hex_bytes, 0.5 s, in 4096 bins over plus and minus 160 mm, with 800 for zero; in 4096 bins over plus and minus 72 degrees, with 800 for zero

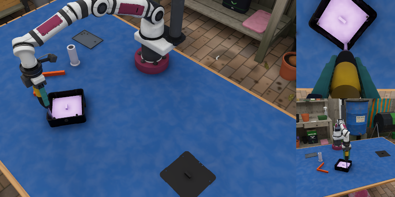R -394 802 671, -3 100 -3, 67 0 -74, 36. Camera 961, 0 77 64, 100 0 0

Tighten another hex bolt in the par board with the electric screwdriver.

7FA7FB81F800800800AD8
